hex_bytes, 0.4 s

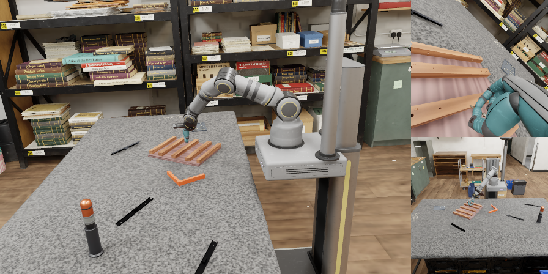R -139 677 1673, -10 99 -1, -12 0 99, 0, tips 15 33 90, 16 44 92, 5 37 58. Base. Camera 743, -2 36 93, 100 6 0

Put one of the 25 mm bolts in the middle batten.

7FC809802800800800FFF8008008008008008008008008007A74977FA
